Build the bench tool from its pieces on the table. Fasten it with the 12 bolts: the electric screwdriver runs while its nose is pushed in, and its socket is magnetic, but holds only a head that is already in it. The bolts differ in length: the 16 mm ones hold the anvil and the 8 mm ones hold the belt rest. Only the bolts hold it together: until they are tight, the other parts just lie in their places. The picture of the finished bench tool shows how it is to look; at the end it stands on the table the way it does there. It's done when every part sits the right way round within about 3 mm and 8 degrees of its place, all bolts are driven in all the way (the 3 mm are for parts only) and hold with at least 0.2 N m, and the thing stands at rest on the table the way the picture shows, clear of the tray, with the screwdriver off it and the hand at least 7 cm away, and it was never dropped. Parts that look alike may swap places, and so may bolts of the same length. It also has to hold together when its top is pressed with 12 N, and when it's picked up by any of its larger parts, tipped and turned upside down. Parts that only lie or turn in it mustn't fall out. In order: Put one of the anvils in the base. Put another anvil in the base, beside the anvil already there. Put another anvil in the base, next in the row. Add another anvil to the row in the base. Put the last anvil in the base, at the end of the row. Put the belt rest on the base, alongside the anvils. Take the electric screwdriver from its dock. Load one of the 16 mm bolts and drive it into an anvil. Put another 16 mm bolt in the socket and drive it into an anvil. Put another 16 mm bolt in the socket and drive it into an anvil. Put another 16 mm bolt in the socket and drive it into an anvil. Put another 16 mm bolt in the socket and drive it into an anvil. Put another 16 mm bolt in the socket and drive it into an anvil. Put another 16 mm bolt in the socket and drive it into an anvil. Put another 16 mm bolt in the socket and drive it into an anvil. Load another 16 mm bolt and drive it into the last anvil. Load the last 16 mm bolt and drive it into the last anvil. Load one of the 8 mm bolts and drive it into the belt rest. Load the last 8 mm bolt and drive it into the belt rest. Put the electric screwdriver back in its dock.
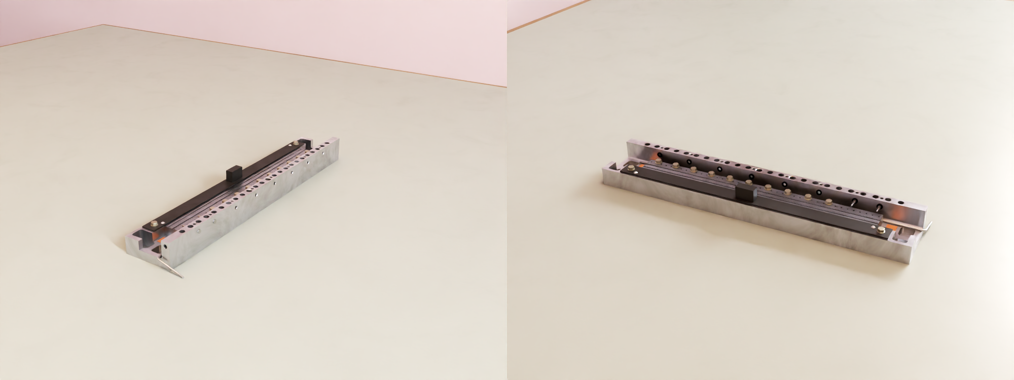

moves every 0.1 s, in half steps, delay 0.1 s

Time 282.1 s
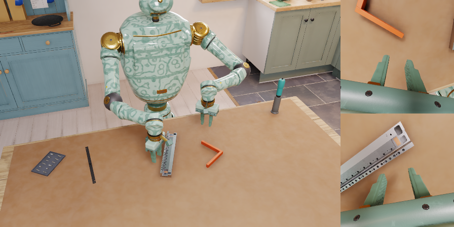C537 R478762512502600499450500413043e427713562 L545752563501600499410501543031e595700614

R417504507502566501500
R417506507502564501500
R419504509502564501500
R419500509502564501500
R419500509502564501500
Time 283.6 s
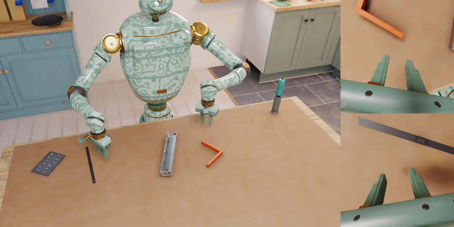C537 R413764519500600500428500570043e377713581 L545751563501600499410501543031e595700614

R423508508500558500500
R436522508500548500500
R453532504499536502500
R477532502
R495524503
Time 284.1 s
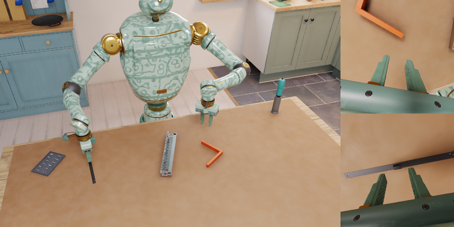C537 R396769520500600499466501594043e370710588 L545751563501600499410501543031e595700614

R499512502500500500500
R500502500
hold
hold
hold
hold
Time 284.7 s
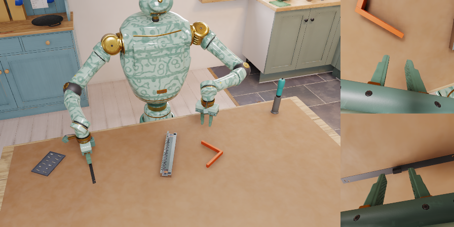C537 R396771521500600499466500594043e370711588 L545751563501600499410501543031e595700614

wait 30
R500508500
R500516500500498500494
R500518500
R500518500500500500494
R500516500
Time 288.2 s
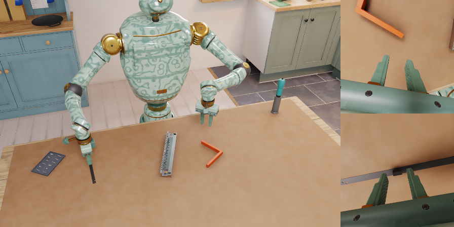C537 R396774520500600500465500594037e371712588 L545752563501600499410501543031e595700614

R500514500
R500512500
R501508502
R501504502
R500500500500500500503
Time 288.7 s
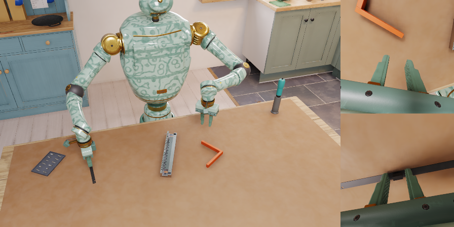C537 R396778520500600500465500594031e373714589 L545751563501600499410501543031e595700614

hold
R500500500500500500478
hold
hold
hold
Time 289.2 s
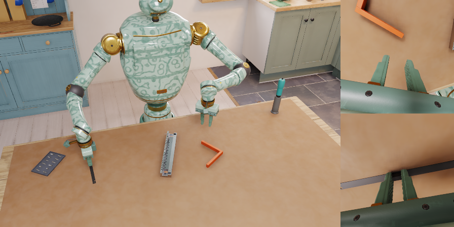C537 R396778520500600500465500594017e373714588 L545751563501600499410501543031e595700614

hold
R499498502498500499494
hold
R500500500500500500500
R500500500
hold
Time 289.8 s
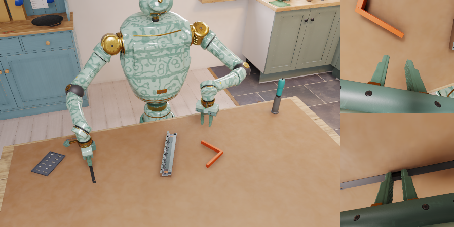C537 R396778520500600500465500594017e373714589 L545751563501600499410501543031e595700614

hold
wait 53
R500496500 L503496503
R499482502 L516482509
R499464502 L533464517
R501446502500498500500 L551444526
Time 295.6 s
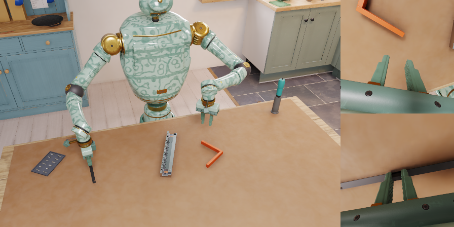C537 R396776520500600499465501594017e372713589 L546750563501600499410501543031e597699615

R510434501500494500500e486480492 L564430532
R530444504500478500500 L565426534
R547460509502464501500 L563424536
R559478510502456501500 L564424538
R564490509501452498500 L568426541
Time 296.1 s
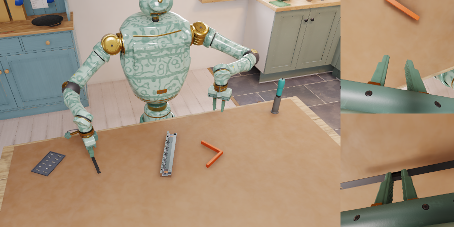C537 R402763521499600499451501587017e369709587 L562732571501600499410501543031e609685627

R567496512501450498500 L573434545502498501500
R569496514500450500500e531518486 L579444544502496501506
R566494509500452500500 L586460548502494501500
R564496507500452500500 L594472552500490500505
R566500509500452500500 L593486554501488498500
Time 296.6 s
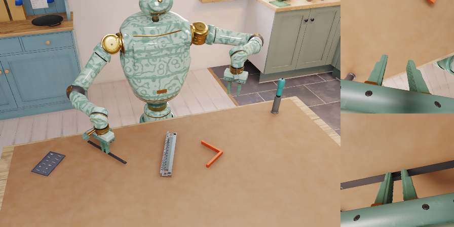C537 R419761524500600499417500556017e376713582 L582716583500600499408501540037e616672647

R567500512500452500500 L593498554502488499506
R567500512501452498500e539518486 L597500553500488500500
R565498511501450498500 L602498552500488500505
R565494511500450500500 L599496554501488498500
R565492511500452500500 L595496555501488498506
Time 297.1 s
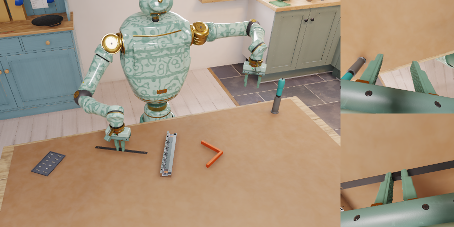C537 R437761527501600500401501513017e387717578 L609715598500600500405501530053e615661670

R567494512500452500500e548512484 L595496557500488500500
R570494511500452500500 L595498557500488500505
R570494511500452500500 L592498552501488498500
R568496510500452500500 L591498545501486498505
R566496509499450498500 L593502548501486498500
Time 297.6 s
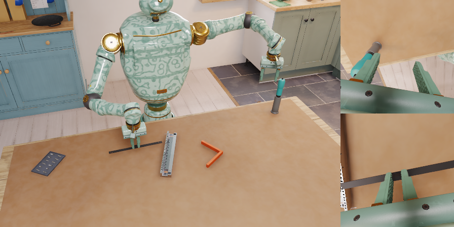C537 R456759530500600500405500468017e399719572 L635714612500600500402500519064e612654681

R568498508501450498500e556510490 L590506551501488498503
R568496508500452500500 L571502544501490498500
R564496507500452500500 L549498532
R562496507498452499500 L524496517501498498500
R562496508498452499500
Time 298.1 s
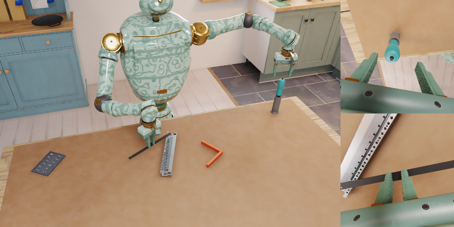C537 R474759532500600500430500428017e414720569 L656715624500600500400500509072e611654681

R564496509500452500500e558498499 L498500499500498500500
R564498509501450498500 L498500499
R566502508499450498500
R563510511498454499500
R549522509498466499500
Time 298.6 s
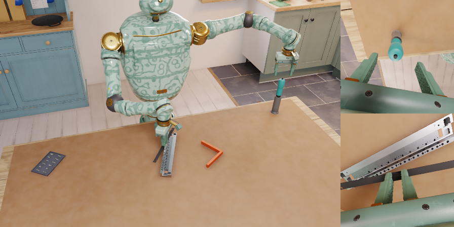C537 R492758534501600500470501405017e430719568 L656714625501600500400500508072e611654681

R533532507500478500500
R514542504501488498500
R502544499
R499536498
R499524498
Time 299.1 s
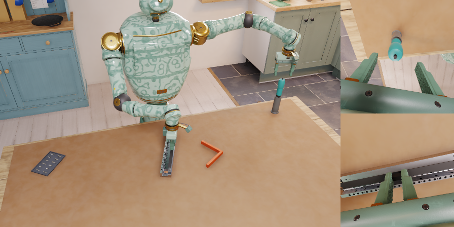C537 R500768535501600500489501401017e437720570 L656714625501600500400501509072e611654681

R498512499
hold
hold
hold
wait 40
R500502500499500502500
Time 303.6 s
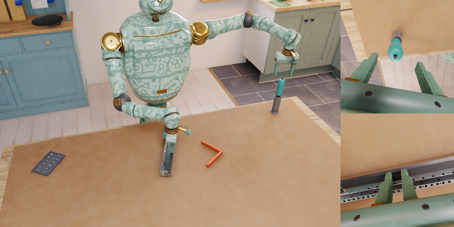C537 R500771535501600500489500401017e437720571 L656714625501600500400501509072e611654681

R500506500
R500506500
R500504500
R500502500
R500502500
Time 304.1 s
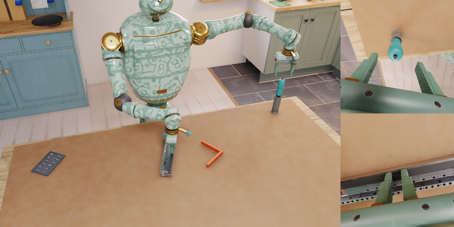C537 R500772535500600500489500401017e437720571 L656714625501600500400501509072e611654681

hold
R498502499
hold
R498502501
hold
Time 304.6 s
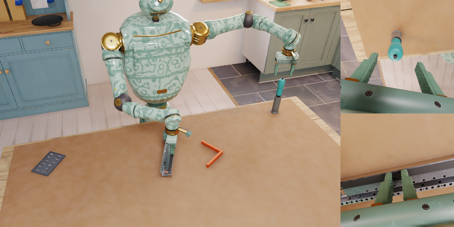C537 R500773535500600500489500401017e437720571 L656714625501600500400501509072e611654681

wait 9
R499500502500498500500
hold
hold
hold
R499500502
R501500502
hold
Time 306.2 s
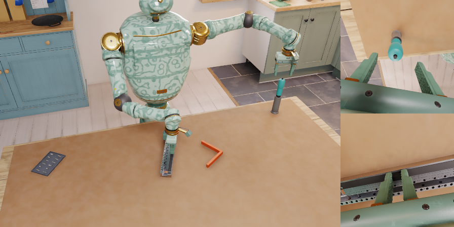C537 R500773535500600500490500401017e437720571 L656714625501600500400500509072e611654681

hold
hold
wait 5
R499500502500500500514
R499500502500500500512
hold
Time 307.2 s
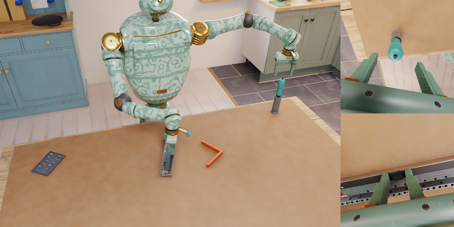C537 R500773535500600500490500401031e437720571 L656714625501600500400500509072e611654681

R498488499
R499472498
R499462498
R502462501
R502474501
